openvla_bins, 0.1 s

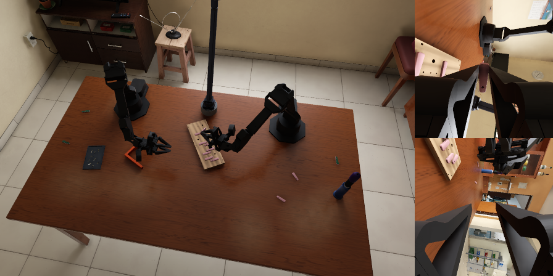R -191 54 1446, 96 29 -1, 17 -62 -77, 32. L -21 -24 1511, -76 -35 55, -21 -67 -71, 12. Camera 1395, -1 -55 -83

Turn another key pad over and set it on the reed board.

110 133 129 125 122 136 121 128 122 141 118 150 136 6
